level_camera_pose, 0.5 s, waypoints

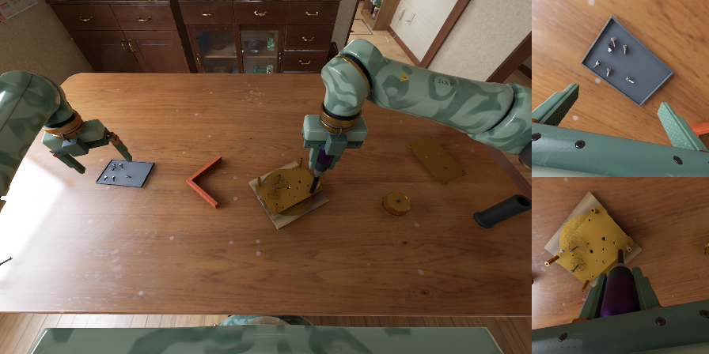R 130 375 301, 0 100 -1, 100 0 -2, 34. L -443 440 356, 0 100 1, 94 0 33, 110. Base. Head 0 55. Camera 532, 0 82 57, 100 0 0
R533594325500600499600500498034 L389610339500600501594500533110 B500500500 E500500

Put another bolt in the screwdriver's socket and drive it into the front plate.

R533595325500600499600500499000 L389610339500600500594500533110
